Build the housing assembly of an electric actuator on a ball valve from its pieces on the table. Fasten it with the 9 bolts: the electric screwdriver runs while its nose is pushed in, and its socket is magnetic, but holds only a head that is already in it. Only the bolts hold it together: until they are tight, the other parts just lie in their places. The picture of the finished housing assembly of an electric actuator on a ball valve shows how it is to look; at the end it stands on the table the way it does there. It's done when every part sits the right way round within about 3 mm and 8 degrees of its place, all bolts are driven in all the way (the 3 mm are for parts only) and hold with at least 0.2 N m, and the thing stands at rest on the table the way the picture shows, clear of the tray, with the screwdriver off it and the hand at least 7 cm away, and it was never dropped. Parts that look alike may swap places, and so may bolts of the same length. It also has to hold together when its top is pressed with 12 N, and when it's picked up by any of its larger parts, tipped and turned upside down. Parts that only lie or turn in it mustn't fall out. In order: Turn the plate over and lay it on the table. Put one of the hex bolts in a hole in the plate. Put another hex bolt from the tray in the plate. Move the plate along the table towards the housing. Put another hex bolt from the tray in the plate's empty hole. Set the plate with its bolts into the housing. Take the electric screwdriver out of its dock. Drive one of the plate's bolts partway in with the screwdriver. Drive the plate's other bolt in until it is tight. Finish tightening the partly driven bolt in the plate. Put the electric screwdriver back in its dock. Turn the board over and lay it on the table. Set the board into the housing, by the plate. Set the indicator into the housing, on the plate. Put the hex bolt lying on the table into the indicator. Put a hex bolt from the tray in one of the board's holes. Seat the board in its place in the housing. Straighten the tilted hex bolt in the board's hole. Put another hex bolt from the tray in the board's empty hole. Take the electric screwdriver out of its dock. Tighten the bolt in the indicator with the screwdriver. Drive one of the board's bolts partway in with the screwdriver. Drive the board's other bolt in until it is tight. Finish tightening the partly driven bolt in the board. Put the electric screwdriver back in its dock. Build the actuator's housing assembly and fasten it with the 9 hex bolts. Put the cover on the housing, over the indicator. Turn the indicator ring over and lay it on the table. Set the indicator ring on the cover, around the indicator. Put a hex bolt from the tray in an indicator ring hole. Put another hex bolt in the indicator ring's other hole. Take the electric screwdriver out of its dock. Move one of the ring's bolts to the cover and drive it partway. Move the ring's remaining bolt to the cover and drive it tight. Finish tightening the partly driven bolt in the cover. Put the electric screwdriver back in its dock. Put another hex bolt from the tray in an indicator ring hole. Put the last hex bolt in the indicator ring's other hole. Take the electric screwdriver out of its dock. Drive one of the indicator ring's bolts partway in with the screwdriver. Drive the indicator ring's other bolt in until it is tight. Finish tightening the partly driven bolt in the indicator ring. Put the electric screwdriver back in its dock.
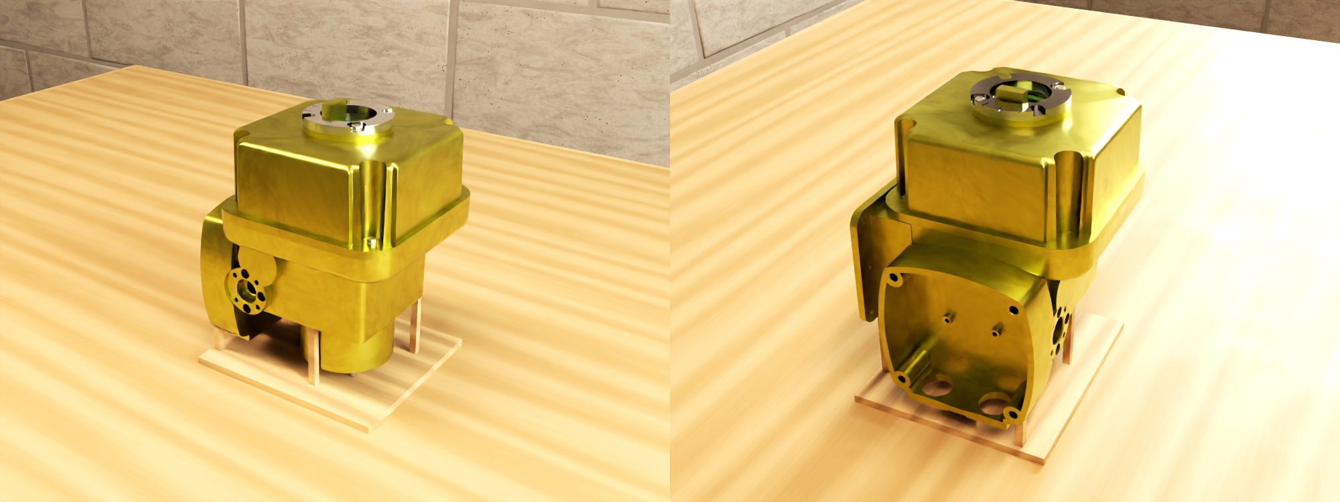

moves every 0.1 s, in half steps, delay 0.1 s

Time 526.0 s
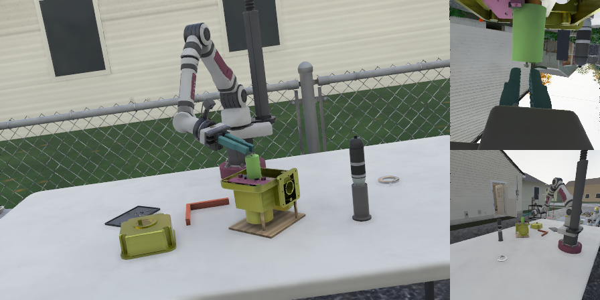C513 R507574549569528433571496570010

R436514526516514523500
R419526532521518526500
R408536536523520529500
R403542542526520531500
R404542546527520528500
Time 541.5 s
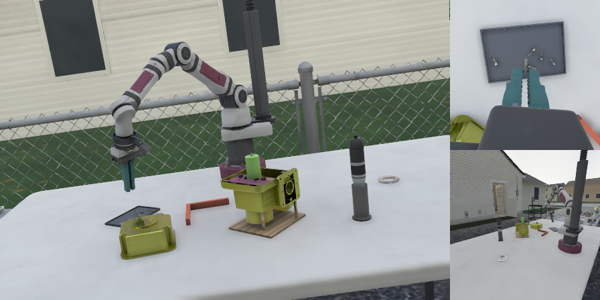C513 R415601590485595525566491575006

R531440466523444501500
R531442466525444500500
R533444467525442500500
R534446469525444500500
R534446469525444500500
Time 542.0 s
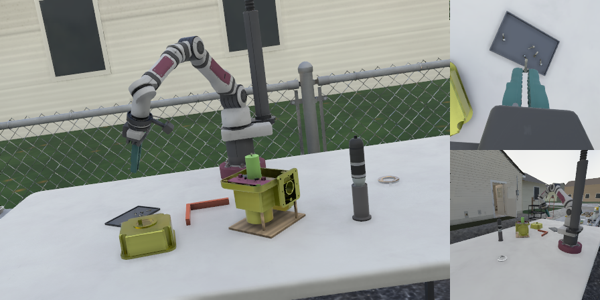C513 R425582579466588533513470594006

R533448467527444500500
R535450467527446502500
R537452466528446504500
R540454468528446504500
R542456467528446504500
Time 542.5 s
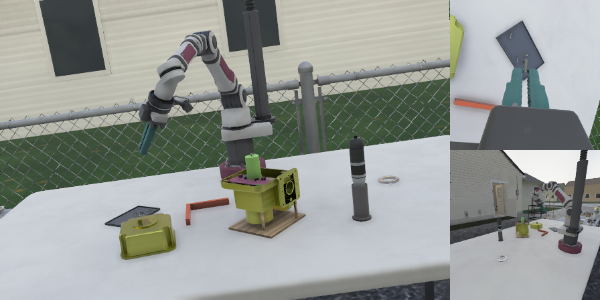C513 R435568570447579531466447578006

R542458467528446504500
R542458467530446505500
R542460467530446507500
R542464467529448508500
R542466467529448508500
